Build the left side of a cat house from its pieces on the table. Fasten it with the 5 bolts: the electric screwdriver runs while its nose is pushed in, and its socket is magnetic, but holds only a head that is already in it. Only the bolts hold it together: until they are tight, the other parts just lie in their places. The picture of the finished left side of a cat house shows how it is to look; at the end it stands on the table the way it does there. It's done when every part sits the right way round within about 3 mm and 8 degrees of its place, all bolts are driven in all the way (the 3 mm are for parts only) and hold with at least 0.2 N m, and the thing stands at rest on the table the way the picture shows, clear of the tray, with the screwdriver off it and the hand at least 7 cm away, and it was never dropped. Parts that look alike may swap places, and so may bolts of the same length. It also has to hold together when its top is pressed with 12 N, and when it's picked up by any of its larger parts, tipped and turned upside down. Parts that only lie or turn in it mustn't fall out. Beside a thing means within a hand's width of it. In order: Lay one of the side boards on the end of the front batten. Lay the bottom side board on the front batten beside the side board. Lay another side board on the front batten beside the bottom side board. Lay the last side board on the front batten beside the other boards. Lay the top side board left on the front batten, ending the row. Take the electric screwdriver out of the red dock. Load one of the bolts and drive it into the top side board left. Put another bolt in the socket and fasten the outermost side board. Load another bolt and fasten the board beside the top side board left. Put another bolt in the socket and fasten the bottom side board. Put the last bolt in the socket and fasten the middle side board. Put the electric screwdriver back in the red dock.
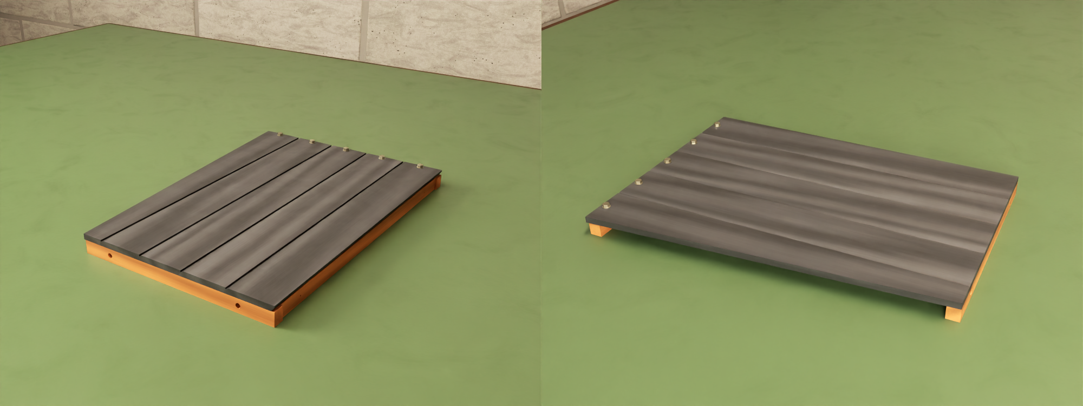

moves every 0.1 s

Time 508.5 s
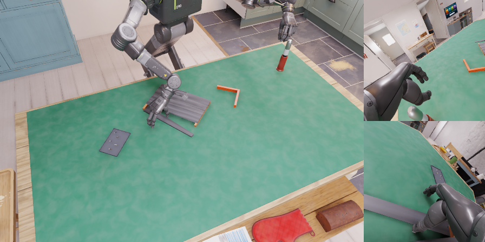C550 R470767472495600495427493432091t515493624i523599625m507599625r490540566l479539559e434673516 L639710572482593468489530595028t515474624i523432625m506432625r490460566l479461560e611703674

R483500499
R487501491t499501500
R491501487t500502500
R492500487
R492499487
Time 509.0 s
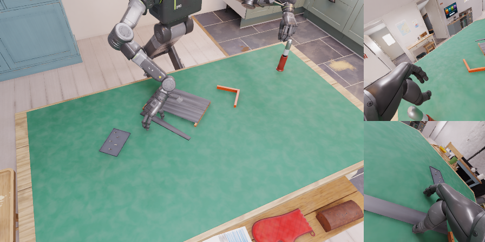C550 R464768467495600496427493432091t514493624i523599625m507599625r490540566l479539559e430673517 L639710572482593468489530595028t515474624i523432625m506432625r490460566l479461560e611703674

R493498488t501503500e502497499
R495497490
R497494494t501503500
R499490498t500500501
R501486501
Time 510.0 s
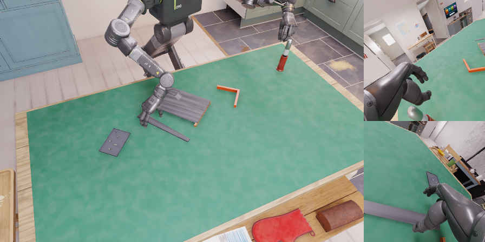C550 R463759464495600495427493432090t515495624i523599625m507599625r490540566l479539559e427668518 L639710572482593468489530595028t515474624i523432625m506432625r490460566l479461560e611703674

hold
hold
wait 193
R499497501
R500495501t500501500i500499500
R504492500500499500500t500504501i500498501m500499500
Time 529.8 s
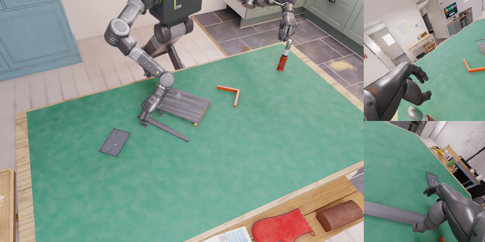C550 R463758464495600495427493432089t515495624i523599625m507599625r490540566l479539559e427668518 L639710572482593468489530595028t515474624i523432625m506432625r490460566l479461560e611703674

R510490499500498500500t500509501i500496501m500496500r500501498l500500499
R522490497500495500500t501517501i500492501m499491500r500500497l500500497
R536493494500492500500t501528500i499486501m499486500r500500497
R546495492501489500500t501525498i499486500m500487499r500500497l500500497e533499493
R549497492501488500500t501526495i499483499m500484498r500500497l500500498
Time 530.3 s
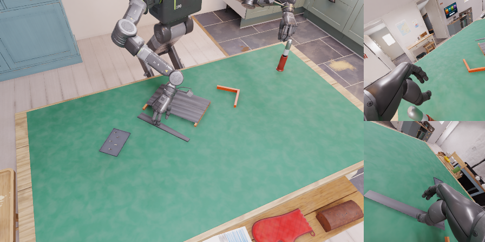C550 R479755461495600496436494424042t516526624i523582627m506583625r490540562l479539556e435667516 L639710572482593468489530595028t515474624i523432625m506432625r490460566l479461560e611703674

R550497493500488499500t501515495i500484497m500484497r500500497l501501498
R551498493500488499500t499488501i501498499m500498501r500499503l500500502
R554497493500488499500i501503500m500502502e540503499
R555496493500488499500t499488503i501502501m500503502r500500505l499499505
R554495494500488499500t500499500i501496500m500496500
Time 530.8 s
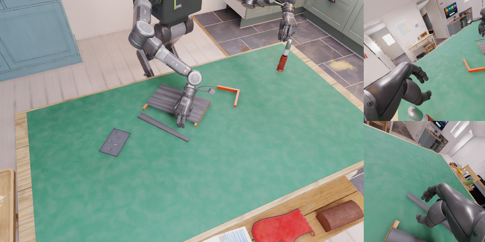C550 R506754457497600496453495412041t515520625i524575626m506577625r490540565l479539559e454669514 L639710572482593468489530595028t515474624i523432625m506432625r490460566l479461560e611703674

R549495495500489500500t500503500i500495500m500495500l500500502
R539495496500491500500t500503500i500496500m500495500
R527496496500493499500t500504500m500499500
R514497497500496499500t501514497i499494498m500495498r500501498l500500498
Rt501522494i499489497m500491497r500500497
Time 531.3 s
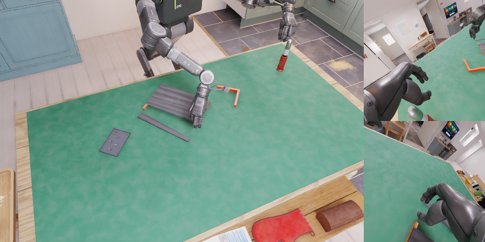C550 R522752455498600496464496407023t516531623i523567624m506569624r490541565l479539559e467671516 L639710572482593468489530595028t515474624i523432625m506432625r490460566l479461560e611703674

R500499500t499497500i500501500m500499500r500500501l500500501
Rl500500501
Rm500504502
hold
B499500496
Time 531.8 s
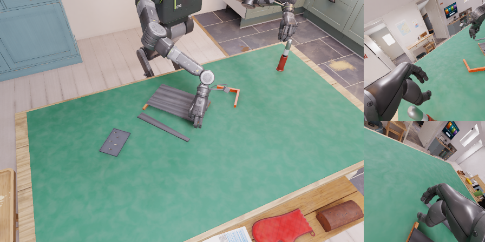C550 R522752455498600496464496407031t515524624i524570625m506570625r490540566l479539559e468671516 L639710572482593468489530595028t515474624i523432625m506432625r490460566l479461560e611703674

B495501483
B489502465
B484503448
B482503440
B481503437
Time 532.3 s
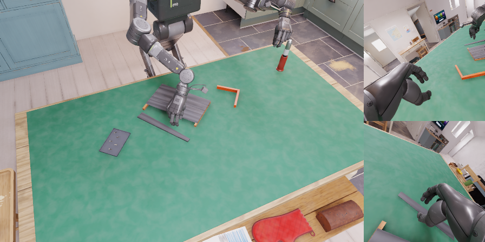C550 R491752458497600496450495413031t515524624i524570625m506570625r490540566l479539559e450671526 L624710557478593471503530595028t515474624i523432625m506432625r490460566l479461560e613703664

B483503444
B488502458
B494501478
hold
hold
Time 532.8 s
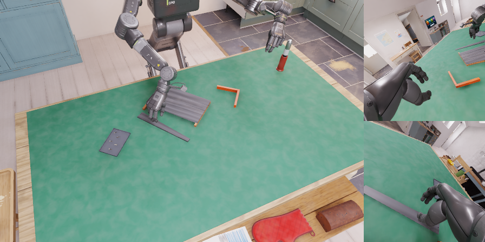C550 R472752463497600497442496419031t515524624i523570625m506570625r490540566l479539559e434672537 L614710547475593474513530594028t515474624i523432625m506432625r490460566l479461560e613703652

hold
hold
hold
hold
hold
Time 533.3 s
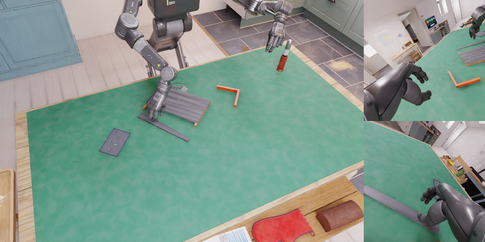C550 R472752463497600497442495419031t515524624i523570625m506570625r490540566l479539559e434671536 L614710547475593474513530594028t515474624i523432625m506432625r490460566l479461560e613703653

hold
hold
hold
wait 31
R499504501
R499511501
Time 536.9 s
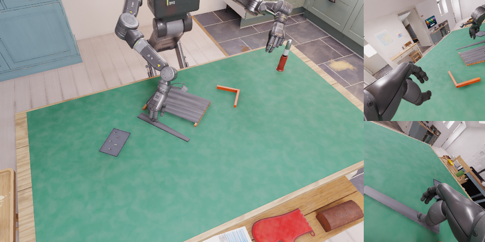C550 R472753463497600497442495419031t515524624i523570625m506570625r490540566l479539559e435672536 L614710547475593474513530594028t515474624i523432625m506432625r490460566l479461560e613703653

R499520501
R498525501
R499524502
R499519502
R500512501
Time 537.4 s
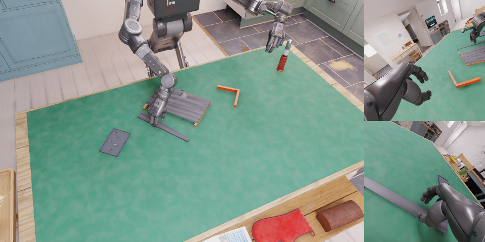C550 R472764464497600497442496419031t515524624i523570625m506570625r490540566l479539559e438679537 L614710547475593474513530594028t515474624i523432625m506432625r490460566l479461560e613703653

R499507500
R500503500
hold
hold
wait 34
R498500501
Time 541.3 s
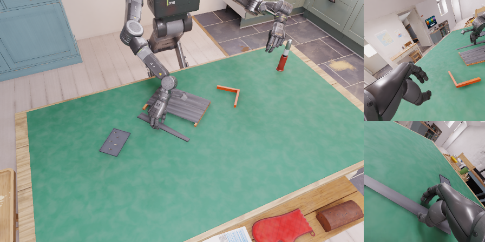C550 R472766463497600497442495419031t515524624i523570625m506570625r490540566l479539559e439681538 L614710547475593474513530594028t515474624i523432625m506432625r490460566l479461560e613703653

R498502501500501499500
R498503501
R499503500
R499502501
R499503502t501500501
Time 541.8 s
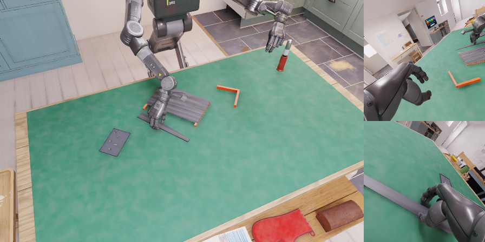C550 R472767463498600497441496419031t514524624i523570625m506570625r490540566l479539559e439681538 L614710547475593474513530594028t515474624i523432625m506432625r490460566l479461560e613703653

R499503502
hold
R499503502
Rt502499500
hold
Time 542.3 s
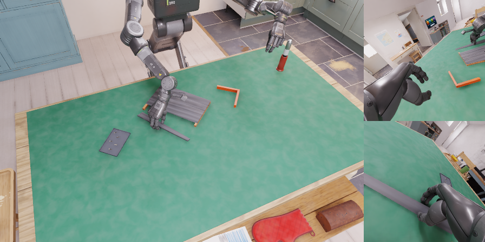C550 R472767464498600497441496419030t514525624i523570625m506570625r490540566l479539559e439682538 L614710547475593474513530594028t515474624i523432625m506432625r490460566l479461560e613703653

R499502501t502498500
hold
hold
hold
Rt501499501
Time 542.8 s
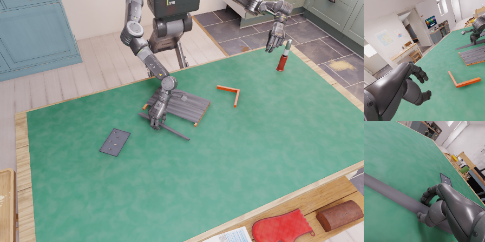C550 R472768464498600497441496419032t515523624i523570625m506570625r490540566l479539559e439682538 L614710547475593474513530594028t515474624i523432625m506432625r490460566l479461560e613703653

hold
Rt501500501
R498502501t501501500
hold
Rt501502500
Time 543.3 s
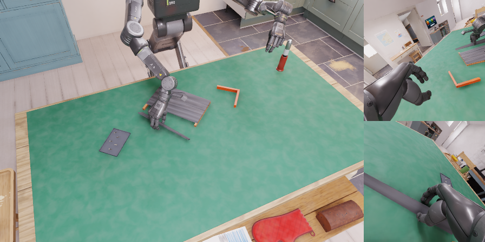C550 R472768464498600497441496419032t515522625i523570625m506570625r490540566l479539559e439682538 L614710547475593474513530594028t515474624i523432625m506432625r490460566l479461560e613703653

R498502500
Rt501502500
R498503500
hold
Rt501503499
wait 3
Rt502503500
Rt502504500
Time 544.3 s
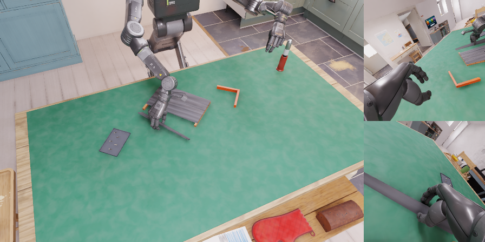C550 R472768464498600497441497419032t515523624i523570625m506570625r490540566l479539559e440682538 L614710547475593474513530594028t515474624i523432625m506432625r490460566l479461560e613703653

hold
hold
R497502500
Rt502504500
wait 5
Rt502505499
hold
hold
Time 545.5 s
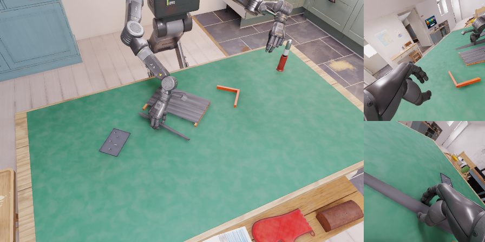C550 R472768464498600497441497419031t515524624i523570625m506570625r490540566l479539559e439682538 L614710547475593474513530594028t515474624i523432625m506432625r490460566l479461560e613703653

Rt502504500
Rt501501500i500498500m500497500
R497503500t501500500i500492500m500495500
R497504499t500499500i500496500m500495500
Ri500496500m500495500
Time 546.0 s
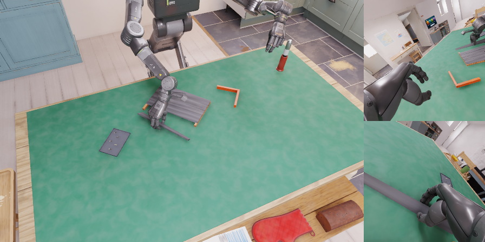C550 R472768464498600497441496419027t515523624i524565625m506565625r490540566l479539559e440682538 L614710547475593474513530594028t515474624i523432625m506432625r490460566l479461560e613703653

Rt500501500i500501500m501500500
R498505502t501507499i500498499m500499499r500500499
R499505503t501508499i500498499m500499499r500500497l500500498
hold
Rr500500497l500500498
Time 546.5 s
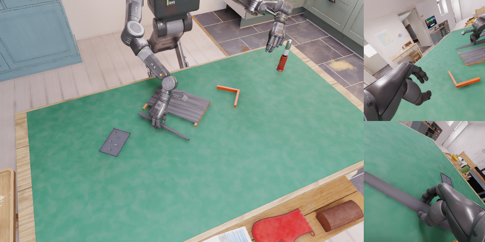C550 R473768465499600497441497419021t514527624i524563624m506563624r490540563l479539557e440682538 L614710548475593474513530594028t515474624i523432625m506432625r490460566l479461560e613703653

Rl500501498
Rr499501498
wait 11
R497504500
R497502502r500500499l501500499
R498500504
R499498505
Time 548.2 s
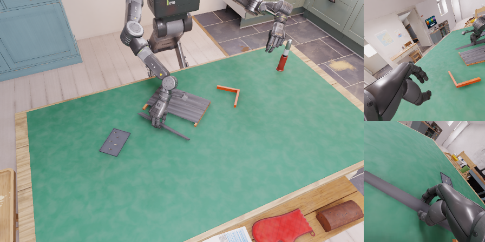C550 R473768465498600497441497419019t515529623i524563624m506563624r490541561l479540555e439682538 L614710547475593474513530594028t515474624i523432625m506432625r490460566l479461560e613703653

R501496505t500504499i500498500m500498499
R501494504m500498500
R501493504t500503500i500497500m500498500
R501494503t500503500i499497500m500498500
Rt501504499i499497499m500497499r500501499l500500499
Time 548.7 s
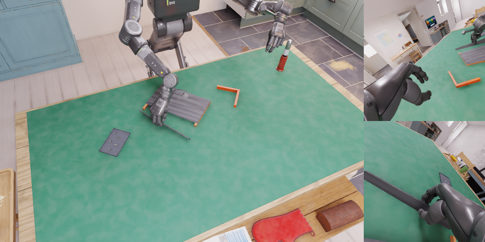C550 R474766467498600497441496419011t515533623i523559624m506560624r490541561l479540555e438680538 L614710547475593474513530594028t515474624i523432625m506432625r490460566l479461560e613703653

R500498502t501506499i499496499m500496499r500501498
Rt500506498i500496499m500496499l500501498
R500499503t500506499i500496500m500496500
Rt500506498i500496499m500496499r500501499
R500498502t501507498i499495499m500496499r500501498
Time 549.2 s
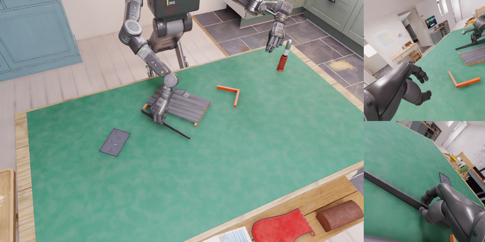C550 R474766468498600497441496419002t516538622i523555624m506556624r490542559l478541553e437680538 L614710547475593474513530594028t515474624i523432625m506432625r490460566l479461560e613703653

R499497501t501509498i499494499m499495498l500500499
R499495500t501510497m499494498
R499493500t501511496i499493498m499494498r500500499l500500499
R500491500t501512495i499492497m500493497
R500491501r500501499l500501499
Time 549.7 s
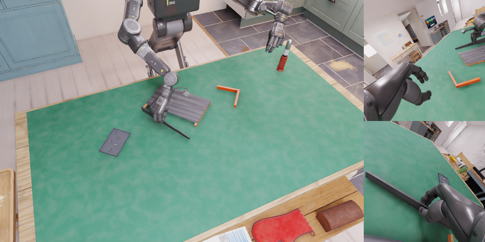C550 R474763468498600497441496419001t516539622i523554625m506554624r490542557l478541552e437678537 L614710547475593474513530594028t515474624i523432625m506432625r490460566l479461560e613703653

hold
R499497501t501513495
hold
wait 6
Rt502513496i498492497
hold
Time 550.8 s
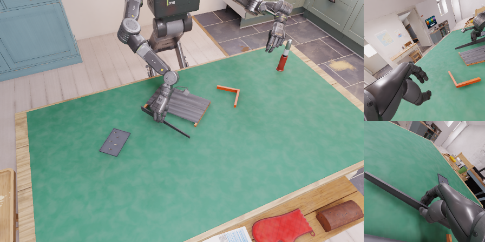C550 R474762468498600497441496419001t516538623i523554625m506554624r490543556l478542551e436678537 L614710547475593474513530594028t515474624i523432625m506432625r490460566l479461560e613703653

hold
Rt501514495i499491497m499493498
hold
hold
hold
Rm500493496
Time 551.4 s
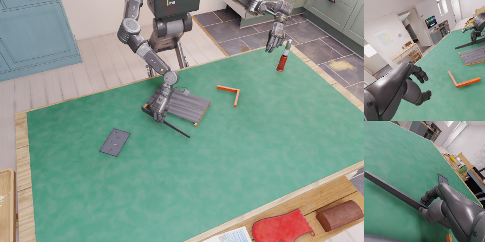C550 R474762468498600497441496419000t516538623i524553625m506553625r490543556l478542551e436678537 L614710547475593474513530594028t515474624i523432625m506432625r490460566l479461560e613703653

hold
hold
Rm500494497
Rt502515494
hold
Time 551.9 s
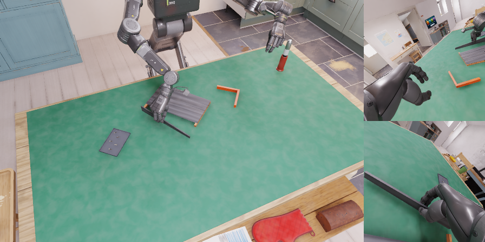C550 R474762468498600497441496419000t516538623i524553625m507553625r490543556l478542551e436678537 L614710547475593474513530594028t515474624i523432625m506432625r490460566l479461560e613703653

R499498500
R499495500
R500489501501499499500
R500479503504498497500
R501472509509496494500e483480498
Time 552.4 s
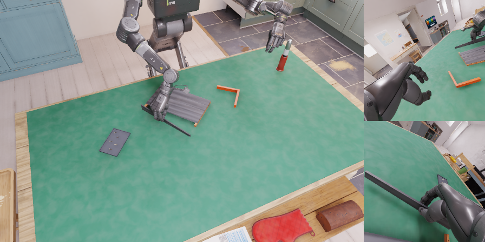C550 R475758468499600499442499418000t517538623i524553625m507553625r490543556l478542551e434675537 L614710547475593474513530594028t515474624i523432625m506432625r490460566l479461560e613703653

R503470519515494491500
R507477527518492488500i498491496
R509492531519492487500
R508506527516493489500
R505515519511495493500
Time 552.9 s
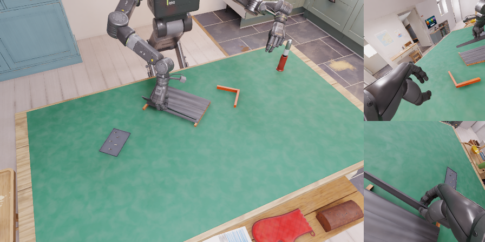C550 R479751481516595526455531416000t517538623i524553625m507553625r490543556l478542551e424670538 L614710547475593474513530594028t515474624i523432625m506432625r490460566l479461560e613703653

R502517509506497496500
R500516504
R498513501
R498509500
R498505500
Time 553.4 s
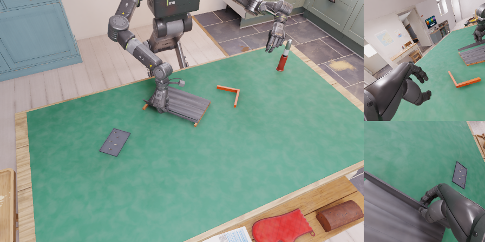C550 R480758484518593532458537417000t517538623i524553625m507553625r490543556l478542551e424675538 L614710547475593474513530594028t515474624i523432625m506432625r490460566l479461560e613703653

hold
hold
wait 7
Rt502515495
Ri497491496
hold
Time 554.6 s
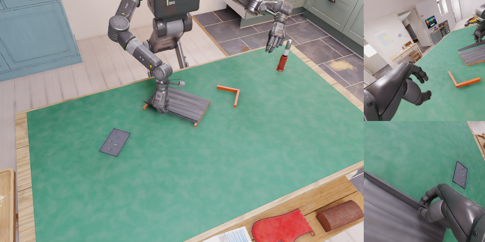C550 R480759484518593532458536417000t517538623i523553625m507553625r490543556l478542551e424675538 L614710547475593474513530594028t515474624i523432625m506432625r490460566l479461560e613703653

hold
hold
hold
hold
Rt502515494
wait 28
Ri499491497
hold
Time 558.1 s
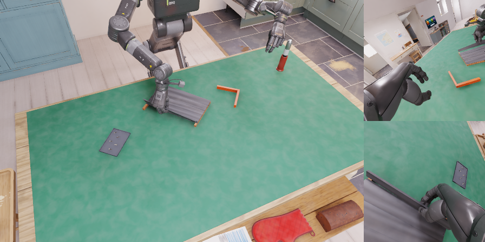C550 R480759484518593532458536417000t517538623i523554625m507553625r490543556l478542551e424675538 L614710547475593474513530594028t515474624i523432625m506432625r490460566l479461560e613703653

hold
Ri498491496
Rt501515494
hold
hold
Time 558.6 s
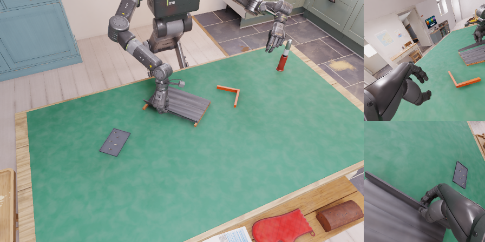C550 R480759484518593532458536417000t517538623i523553625m507553625r490543556l478542551e424675538 L614710547475593474513530594028t515474624i523432625m506432625r490460566l479461560e613703653

hold
hold
hold
hold
Rt502515494
hold
hold
hold
hold
hold
hold
hold
hold
hold
hold
hold
hold
hold
hold
hold
hold
hold
hold
hold
hold
hold
hold
hold
hold
hold
hold
hold
hold
hold
hold
hold
Ri498491496
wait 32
R500502500501500500500
R500507500504499499500
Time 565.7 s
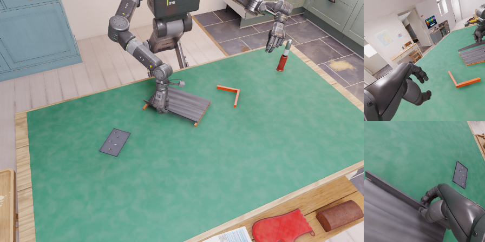C550 R480759483518593532458537417000t517538623i523553625m507553625r490543556l478542551e424675538 L614710547475593474513530594028t515474624i523432625m506432625r490460566l479461560e613703653

R500509500504499498500
R499508500502499499500
R499505501
R499503501
Ri498491496m499494497
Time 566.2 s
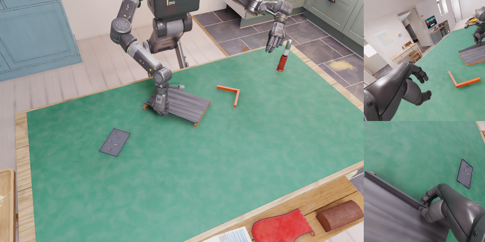C550 R480763483519592536460540418000t517540623i523552624m507553624r490543556l478542551e426678538 L614710547475593474513530594028t515474624i523432625m506432625r490460566l479461560e613703653

hold
hold
hold
hold
hold
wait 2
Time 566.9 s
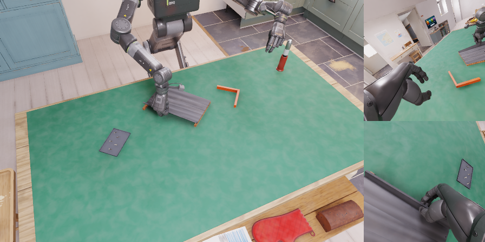C550 R480763483519592536460540418000t516540622i522552624m506552624r490543556l478542551e426678538 L614710547475593474513530594028t515474624i523432625m506432625r490460566l479461560e613703653

hold
Rt501513495
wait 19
Rt500513495
hold
hold
hold
hold
hold
hold
hold
hold
hold
Rt501512496
hold
hold
hold
Ri499491497
hold
hold
Rt500513495i498491496
Rt500509497i498494497m500496498
Rt500503499i499498499m500499499
Rt500499500i500501500m500501500
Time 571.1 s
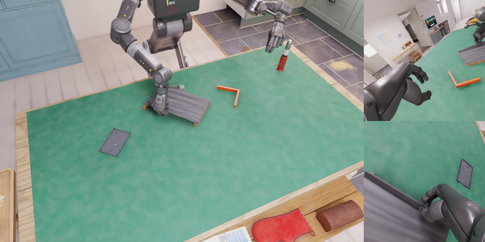C550 R480763483519592536460540418000t516539623i523553625m506553624r490543556l478542551e426678538 L614710547475593474513530594028t515474624i523432625m506432625r490460566l479461560e613703653

Rt500499500i501501500m500501500
Rt500498500i500502500m500502500
Rt500498500i500502500m500502500
Rt500493500i501509500m500508500r500499502l500499502
Rt499490501i500511501m500511501r500499505l501498505
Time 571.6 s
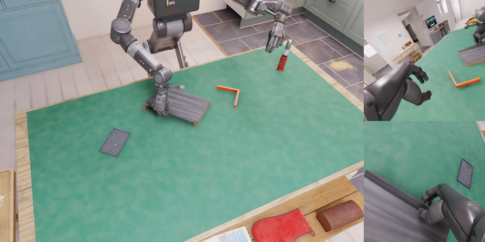C550 R480763484519592536460540418010t516534623i524559625m506559624r490543557l478542552e426678538 L614710547475593474513530594028t515474624i523432625m506432625r490460566l479461560e613703653

Rt499492501i500510500r500499505l501497505
Rr500499505l501498505
Ri500502500m500502500r500499504l500499504
Rt500499500r500498504
R499500500
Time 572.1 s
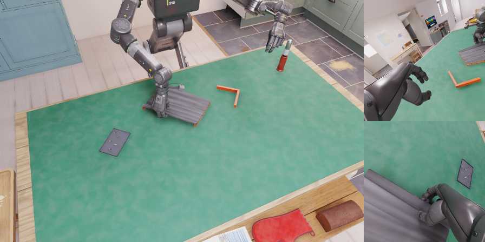C550 R480763484519592536460540418024t515527624i524567625m506567625r490541565l479539559e426678538 L614710547475593474513530594028t515474624i523432625m506432625r490460566l479461560e613703653

R498502498
R498504497501500500500
R497504496501500501500
R497502496
R496501495
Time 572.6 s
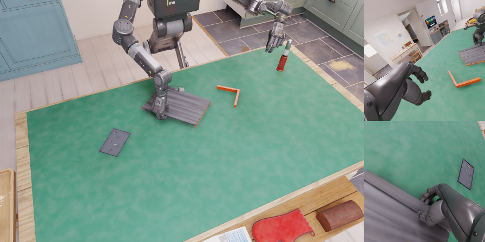C550 R479765482518591537459541418025t515527624i524567625m506567625r490540566l479539559e428680538 L614710547475593474513530594028t515474624i523432625m506432625r490460566l479461560e613703653

R499500494
R509500493e520501499
R520499491
R526498490
R523499491
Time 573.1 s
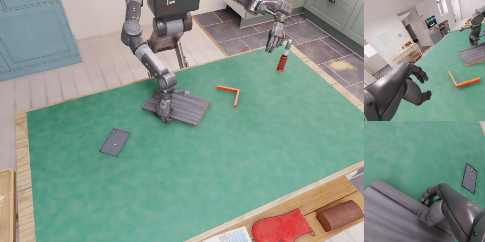C550 R487765477518591537459541418025t515527624i524567625m506567625r490540566l479539559e439681538 L614710547475593474513530594028t515474624i523432625m506432625r490460566l479461560e613702653

R514498496
hold
R499498503
R499498503
hold
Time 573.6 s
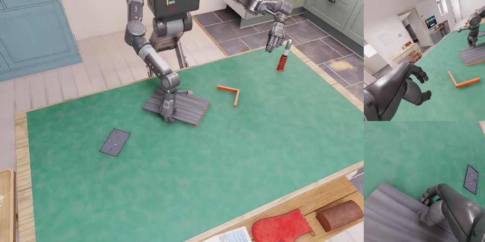C550 R489765477518591537459541418025t515527624i524567625m506567625r490540566l479539559e443682538 L614710547475593474513530594028t515474624i523432625m506432625r490460566l479461560e613702653

R500499501
hold
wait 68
R499499502
R500499503
hold
